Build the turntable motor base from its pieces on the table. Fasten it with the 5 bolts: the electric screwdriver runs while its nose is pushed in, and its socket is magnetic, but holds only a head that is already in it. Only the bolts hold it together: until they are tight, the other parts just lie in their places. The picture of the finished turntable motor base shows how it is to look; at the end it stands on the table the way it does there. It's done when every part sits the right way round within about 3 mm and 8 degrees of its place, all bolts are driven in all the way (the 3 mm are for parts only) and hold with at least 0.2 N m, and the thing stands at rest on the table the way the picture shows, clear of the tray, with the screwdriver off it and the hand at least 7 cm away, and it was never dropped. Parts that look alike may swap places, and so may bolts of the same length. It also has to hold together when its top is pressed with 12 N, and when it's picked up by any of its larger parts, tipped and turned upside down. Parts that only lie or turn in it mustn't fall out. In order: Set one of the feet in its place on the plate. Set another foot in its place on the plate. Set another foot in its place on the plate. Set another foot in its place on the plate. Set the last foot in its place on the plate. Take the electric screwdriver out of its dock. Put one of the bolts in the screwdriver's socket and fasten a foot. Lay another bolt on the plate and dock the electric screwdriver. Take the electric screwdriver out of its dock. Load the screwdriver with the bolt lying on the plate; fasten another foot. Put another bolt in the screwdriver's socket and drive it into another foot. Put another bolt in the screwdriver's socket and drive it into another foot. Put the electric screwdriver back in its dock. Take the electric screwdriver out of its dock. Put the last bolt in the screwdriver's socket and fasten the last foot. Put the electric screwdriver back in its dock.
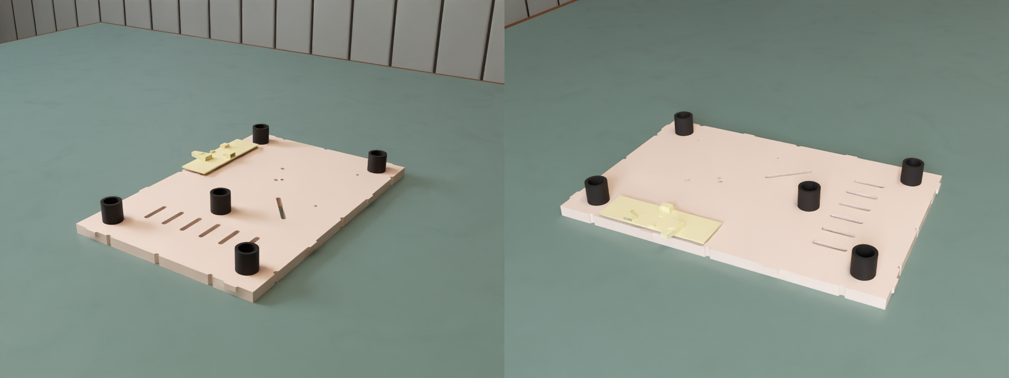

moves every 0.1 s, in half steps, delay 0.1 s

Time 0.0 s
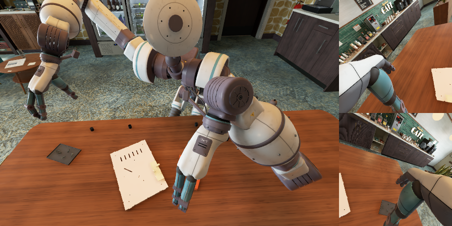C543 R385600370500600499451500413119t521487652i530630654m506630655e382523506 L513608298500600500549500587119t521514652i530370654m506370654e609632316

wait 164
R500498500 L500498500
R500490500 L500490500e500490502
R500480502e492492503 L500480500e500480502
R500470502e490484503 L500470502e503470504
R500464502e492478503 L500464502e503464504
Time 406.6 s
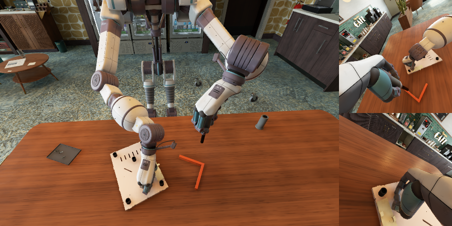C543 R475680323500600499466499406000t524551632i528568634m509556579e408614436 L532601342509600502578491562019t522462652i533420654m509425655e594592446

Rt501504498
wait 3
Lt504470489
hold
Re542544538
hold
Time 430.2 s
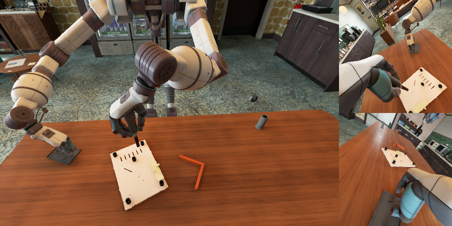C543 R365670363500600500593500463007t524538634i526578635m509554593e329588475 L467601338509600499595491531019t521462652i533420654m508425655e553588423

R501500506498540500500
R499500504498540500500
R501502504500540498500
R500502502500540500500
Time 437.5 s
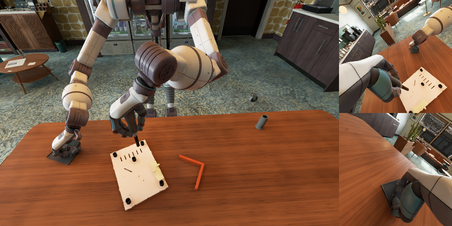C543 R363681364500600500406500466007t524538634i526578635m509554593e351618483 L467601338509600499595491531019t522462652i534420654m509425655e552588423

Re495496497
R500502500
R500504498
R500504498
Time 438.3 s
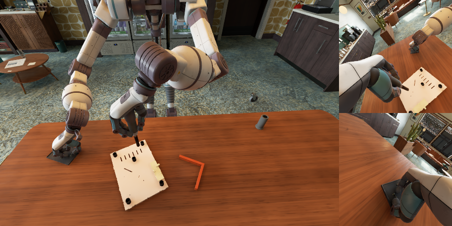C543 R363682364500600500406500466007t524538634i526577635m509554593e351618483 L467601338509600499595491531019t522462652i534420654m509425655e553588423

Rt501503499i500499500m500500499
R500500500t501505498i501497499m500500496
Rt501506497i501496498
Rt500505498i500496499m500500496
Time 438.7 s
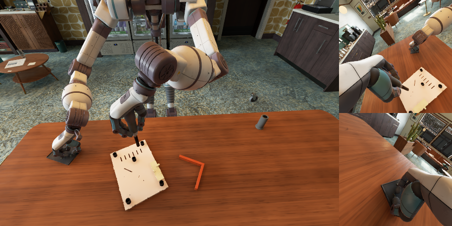C543 R363682364500600500406500466001t525543632i527575634m509554589e351618483 L467601338509600499595491531019t522462652i534420654m509425655e553588423

R500500500i500497499m500500496
R500500500t500501500i500499500m500500496 Lt504469488
R500502500t500502500i500498500m500500496
Rm500500496
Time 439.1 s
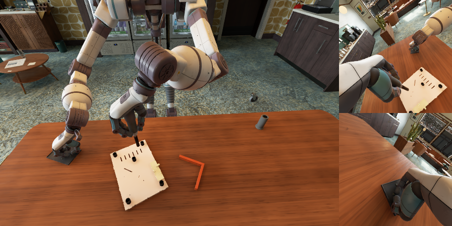C543 R363682364500600500406500466000t525546631i527572633m509554585e351618483 L467601338509600499595491531019t522462652i534420654m509425655e553588423

Rt500502500i500498500m500500496
Rt500503500i500498500m500500496
Ri500498500m500501497
R500502500t500502500i500498500
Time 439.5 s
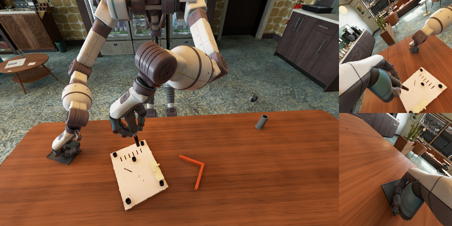C543 R363682364500600500406500466000t525549631i528569633m509555580e351618483 L467601338509600499595491531019t522462652i534420654m509425655e553588423

Rt500502500i500498500m500501499
Ri500498500
hold
Rt500503499i500497499
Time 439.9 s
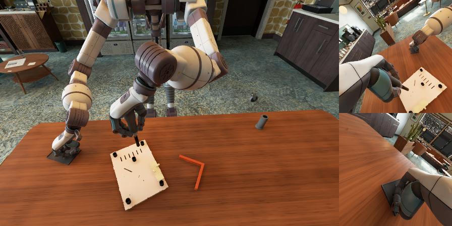C543 R363682364500600500406500466000t524549632i528569634m509556579e351618483 L467601338509600499595491531019t522462652i534420654m509425655e553588423

hold
hold
hold
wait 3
Re642612542
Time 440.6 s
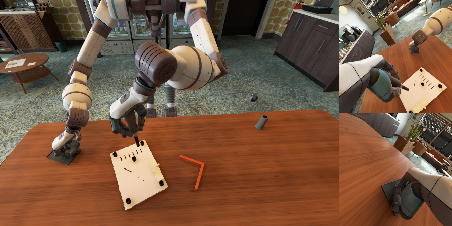C543 R363682364500600500406500466000t524549632i528569634m509556579e351618483 L467601338509600499595491531019t522462652i534420654m509425655e553588423

hold
Rt500503499
R494504511t500501500i500499500
R496500501t500500501m500500502
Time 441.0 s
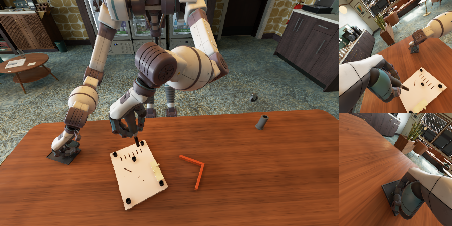C543 R364682364502600500406501466000t524551631i528568633m509556579e369632488 L467601338509600499595491531019t522462652i534420654m509425655e553588423

Rt500501500m500500503
Rt500501500i500499500
Rm500499503
R502500502i500498500m500499501
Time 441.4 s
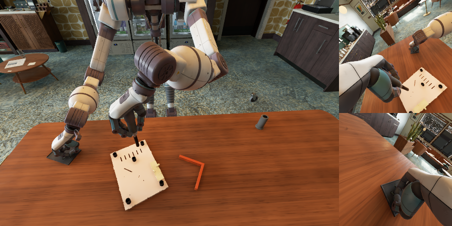C543 R363682364500600500406500466000t524550632i528568634m509555581e368632488 L467601338510600499595491531019t522462652i534420654m509425655e552588423

Rt501502499
Rt501503499i501497499m500501498
Rt501504499i501497499m500501497e527514502
hold
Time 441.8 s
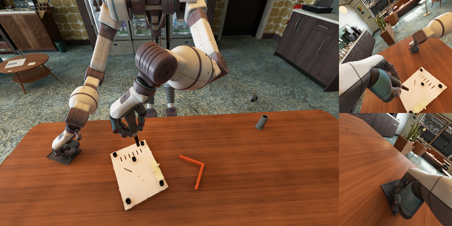C543 R363682364500600500406500466000t524551632i528567634m509555582e369632488 L467601338509600499595491531019t522462652i534420654m509425655e553588423

Rt500501499i500499499m500500501
Rt500495500i499504500m500499507
Rt500490502i499508501m500499511
Rt500490501i499509501m500499510
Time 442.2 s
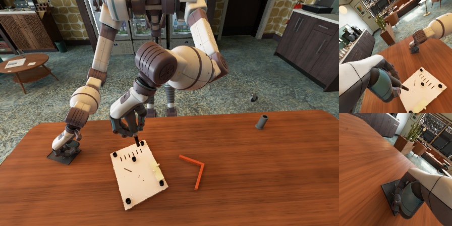C543 R363682364500600500406500466000t524550632i528568634m509555582e372634488 L467601338509600499595491531019t522462652i534420654m509425655e553588423

Ri499507501m499500506
R500500500i499505501
Rt500499500i499503501
Ri499502501
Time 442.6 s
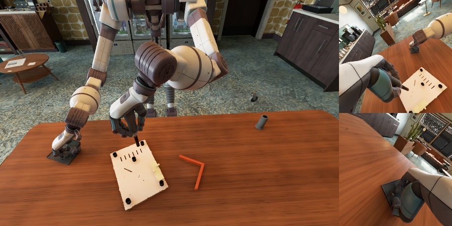C543 R363682364500600500406500466005t524540633i527577635m508554592e372634488 L467601338509600499595491531019t522462652i534420654m509425655e553588423

R500492500
R500482500
R500464502i500499500
R501452506
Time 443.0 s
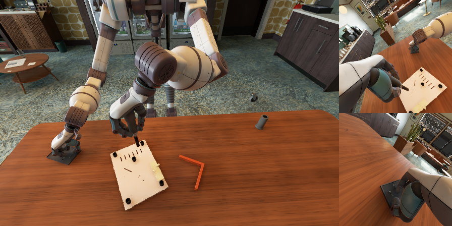C543 R363678364500600500406500466006t524540633i526578636m508554592e371634488 L467601338509600499595491531019t522462652i534420654m509425655e553588423

R504452514
R507464521
R507476523i500499500
R504484516
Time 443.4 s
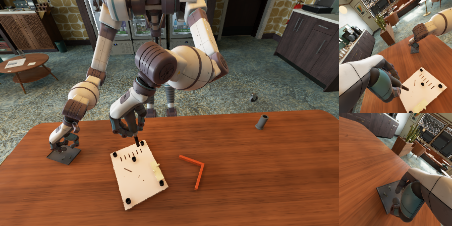C543 R364671367500600500406500466006t524540633i526577636m508554592e370633489 L467601338509600499595491531019t522462652i534420654m509425655e553588423

R501492508
hold
hold
hold
hold
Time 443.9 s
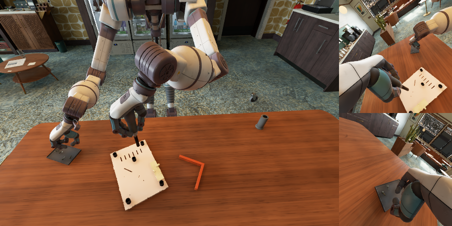C543 R365669368500600500406500466005t524540633i526577636m508554592e370634491 L467601338509600499595491531019t522462652i534420654m509425655e553588423

hold
hold
hold
hold
hold
R500500502
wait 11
R499502496t500498500i500501499
R498512486500494500500
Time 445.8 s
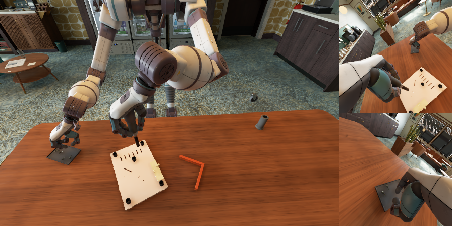C543 R365669369500600500406500466005t524540633i526577636m508554592e370634491 L467601338509600499595491531019t522462652i534420654m509425655e553588423

R496524474500488500500t500499500i500501500
R493536465500484500500e488490488
R495538462498484498500
R496536474498486498500
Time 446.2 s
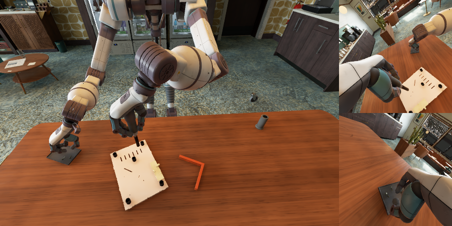C543 R364675363500600501409500458007t524538633i526578635m508554592e368632488 L467601338509600499595491531019t522462652i534420654m509425655e553588423

R498530488
R499524496
R500518498
hold
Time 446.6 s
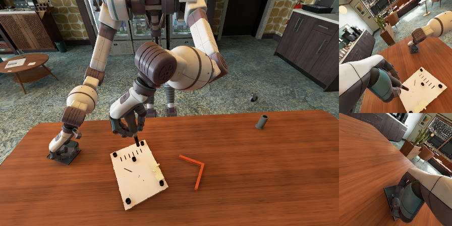C543 R363681360501600500411501454007t524538633i526578635m508554592e369632488 L467601338509600499595491531019t522462652i534420654m509425655e553588423

R500508502
hold
hold
hold
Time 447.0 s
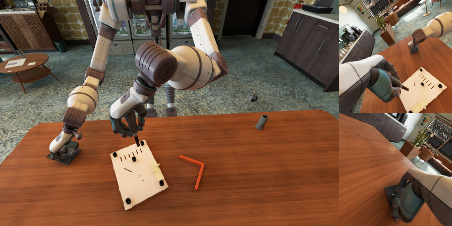C543 R363681360500600499411500454007t524538633i526577635m508554592e369632488 L467601338509600499595491531019t522462652i534420654m509425655e553588423

Ri499501501
hold
R500508502
Ri500502501
R500506502
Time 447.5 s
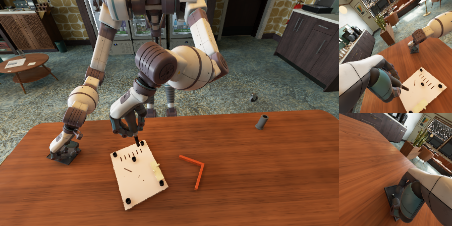C543 R363681360500600499411499454007t524539633i526577635m508554592e369632488 L467601338509600499595491531019t522462652i534420654m509425655e553588423

R500504502
hold
R500502500t500503500i500498500
Rt500502499i500498499
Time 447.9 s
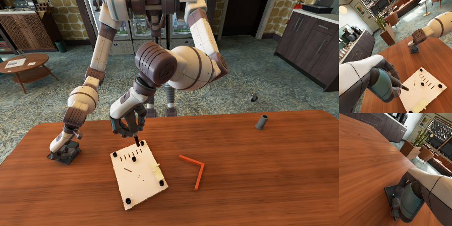C543 R363681360500600499411500454007t524539633i527578635m508554592e369632488 L467601338509600499595491531019t522462652i534420654m509425655e553588423

Rt500504499i500496499m501500497
Rt501505498i501495498m501500496
Rm500500496
Rt500503499i500497499m500500496
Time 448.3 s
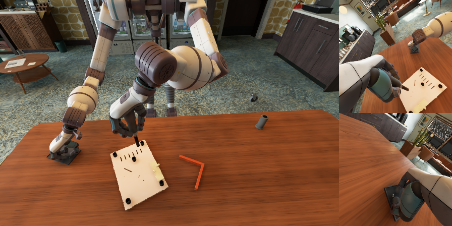C543 R363681360500600499411500454000t525544632i527574634m509554589e369632488 L467601338509600499595491531019t522462652i534420654m509425655e553588423

Rt500501500i500499500m500500496
Rt500502500i500498500m500500496
R500502500m500500496
Rt500503500i500498500m500500496
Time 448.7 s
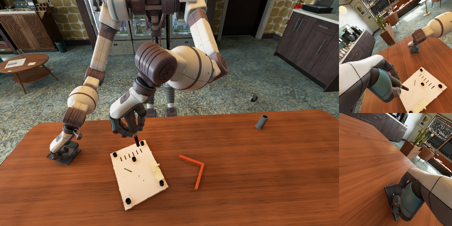C543 R363681360501600499411500454000t525546631i527572633m509554585e369632488 L467601338509600499595491531019t522462652i534420654m509425655e553588423

Ri500498500m500500496
Rt500503500i500498500m500501497
R500502500t500501500m500501498
Rt500502500i500497500
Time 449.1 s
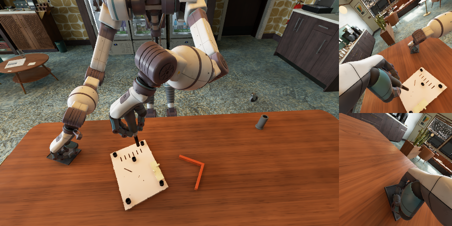C543 R363681360501600499411501454000t525549631i528569633m509555580e369632488 L467601338509600499595491531019t522462652i534420654m509425655e553588423

Rt500502500
R500504502
Rt500501500i500499500m500500501
Rm500500503
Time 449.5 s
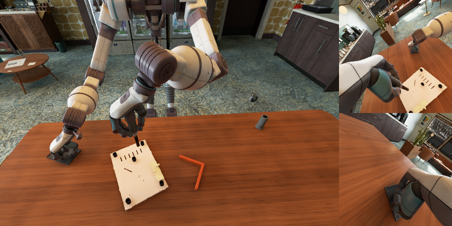C543 R363681360501600499411500454000t525550631i528567634m509555579e369632488 L467601338509600499595491531019t522462652i534420654m509425655e553588423

Rt500500501
R500502500m500499503
hold
hold
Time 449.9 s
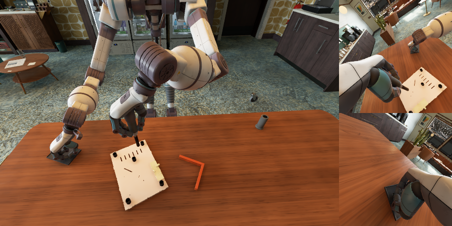C543 R363681360501600499411500454000t525550631i528567634m509555582e369632488 L467601338509600499595491531019t522462652i534420654m509425655e553588423

Rt500501500
Rt500502500i500498500m500501499
Rt500503499i500497499m500501498
Rm500501497e654566506
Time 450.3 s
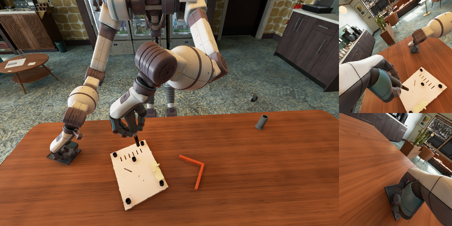C543 R363681360501600499411500454000t525550631i528568634m509554583e369632488 L467601338509600499595491531019t522462652i534420654m509425655e553588423

Rt500503499
Ri500497498m500500498
R499502506
R496500501501500504500
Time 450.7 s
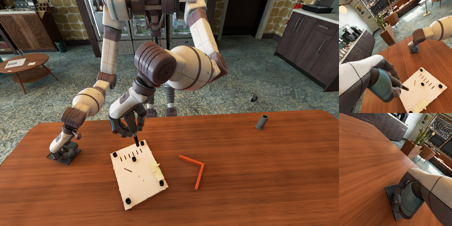C543 R364681360502600499411501454000t524551631i528567634m509555580e388641489 L468601338509600499595491531019t522462652i534420654m509425655e553588423

hold
hold
Rm500501499
hold
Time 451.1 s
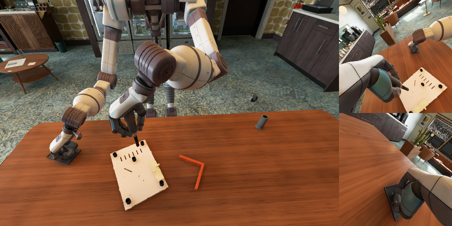C543 R363681360501600500411501454000t524551631i528567634m509555579e388641488 L467601338510600499595491531019t522462652i534420654m509425655e552588423

R500500500
hold
hold
hold
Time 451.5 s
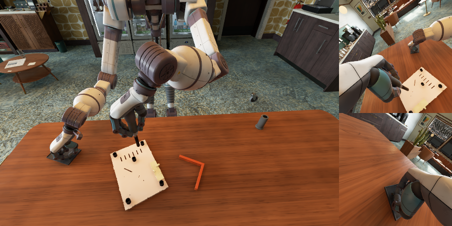C543 R363681360501600500411500454000t524551631i528567634m509556578e388641488 L467601338509600499595491531019t522462652i534420654m509425655e553588423

hold
hold
hold
Lt504469488
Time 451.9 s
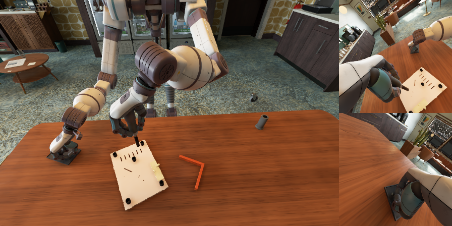C543 R363681360501600500411500454000t524551631i528567634m509556578e388641488 L467601338509600499595491531019t522462652i534420654m509425655e553588423

hold
R500502500
Li496523491
hold
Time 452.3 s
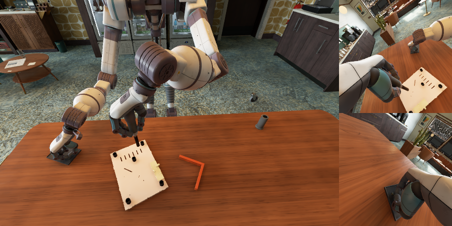C543 R363681360501600500411500454000t524551631i528567634m509556578e388641488 L467601338509600499595491531018t521462652i534420654m509425655e553588423

Ri501497499
hold
hold
hold
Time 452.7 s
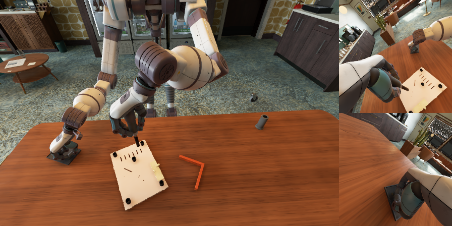C543 R363681360501600500411500454000t524551631i528567634m509556578e388641488 L467601338509600499595491531019t521462652i534420654m509425655e553588423

Re522506499
hold
Rt500499500i499500499m500499504
Rt500493502i499506501m500498509
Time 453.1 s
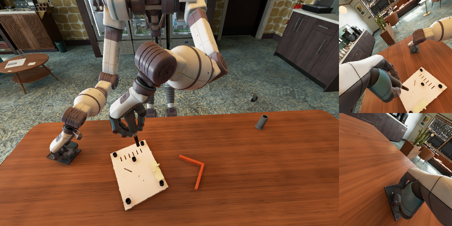C543 R363681360501600500411501454000t524551631i528567634m509556578e391641488 L467601338509600499595491531019t521462652i534420654m509425655e552588423

Rt500490502i499509501m500498513
Rt500490502i499508501
Rt500495501m500500506
hold
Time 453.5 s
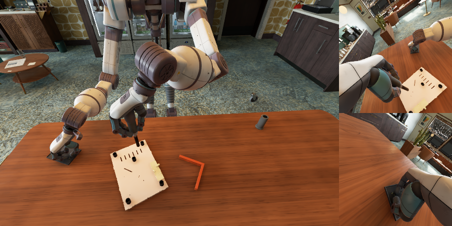C543 R363682360501600500411500454002t524542633i527575635m509554591e391641488 L467601338509600499595491531019t521462652i534420654m509425655e553588423

hold
R500496500
R500482500
R500464502
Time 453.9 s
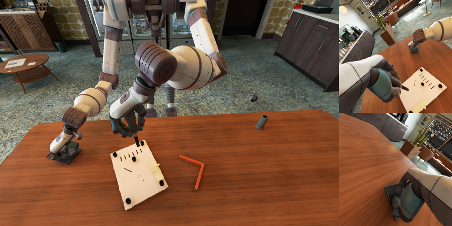C543 R363681360501600500411500454005t524540633i527576635m509554593e391641488 L467601338509600499595491531019t521462652i534420654m509425655e553588423

R502450512
R503448522
R503460524
R503476520
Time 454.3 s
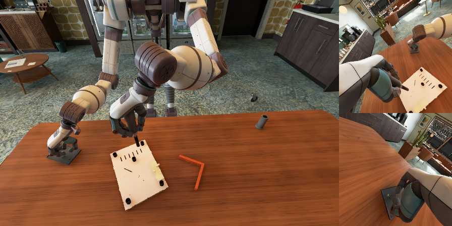C543 R363673362500600499411500454004t524540633i527576635m509554593e390641489 L467601338509600499595491531019t521462652i534420654m509425655e553588423

R502492512
hold
hold
hold
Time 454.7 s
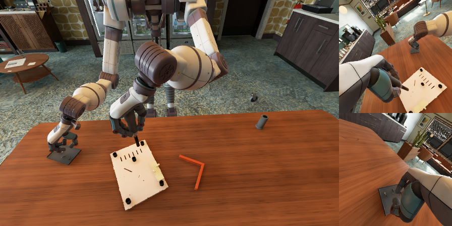C543 R364670365500600500411500454004t524540633i527576635m509554593e390642491 L467601338509600499595491531019t521462652i534420654m509425655e553588423

hold
hold
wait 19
R499508492500498500500t500498500i500502500
R500520484500496500500
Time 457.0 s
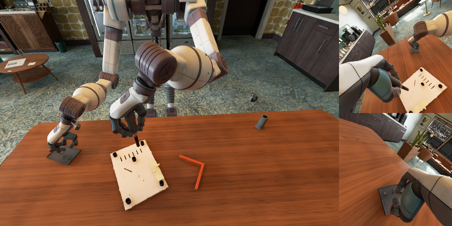C543 R364670365501600500411500454005t524540633i527576635m509554593e390642491 L467601338509600499595491531019t521462652i534420654m509425655e553588423

R496532474500494500500
R496538472500492500500
R497536478
R498530488498496500500
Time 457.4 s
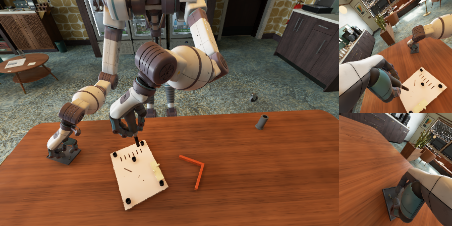C543 R363677360501600501413501450007t524539633i527578635m509554593e390641488 L467601338510600499595491531019t521462652i534420654m509425655e553588423

R499524494
R500520500
R500514500
hold
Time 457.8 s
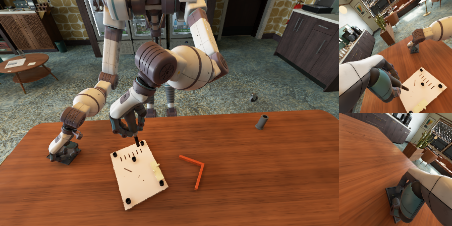C543 R363682359501600500414500449007t524539633i527578635m509554593e390641488 L467601338509600499595491531019t521462652i534420654m509425655e553588423

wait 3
Ri499500501
hold
R500502500
R500506500
R500504502
hold
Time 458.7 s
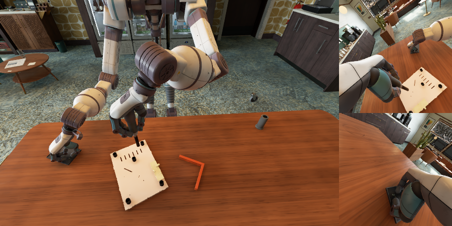C543 R363682359500600499414500449007t524538633i526577635m509554593e390641488 L467601338509600499595491531019t521462652i534420654m509425655e553588423

R500502500
R500502500t500502500i500499501
Ri500499500
Rt500504499i500497499m500500498
Rt500505498i501495498m500499496
